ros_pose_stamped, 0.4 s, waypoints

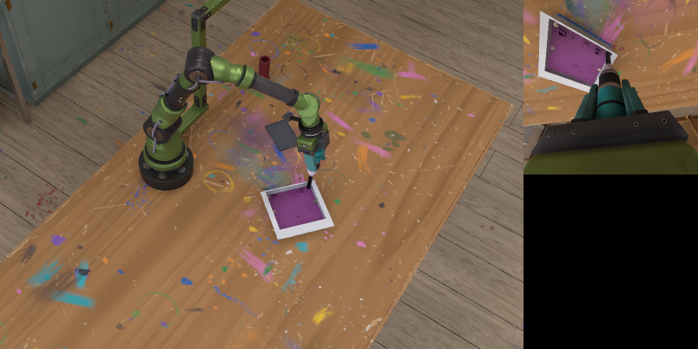R 415 187 168, 25 1 -97, -3 100 0, 40. Camera 841 -889 1657, -29 51 -81, 83 56 6
pose: {position: {x: 0.4149, y: 0.1875, z: 0.1682}, orientation: {x: -0.017, y: 0.992, z: 0.005, w: 0.128}}
gripper: {position: 0.0404}

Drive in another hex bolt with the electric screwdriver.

pose: {position: {x: 0.4149, y: 0.1874, z: 0.1668}, orientation: {x: -0.017, y: 0.992, z: 0.004, w: 0.125}}
gripper: {position: 0.0312}
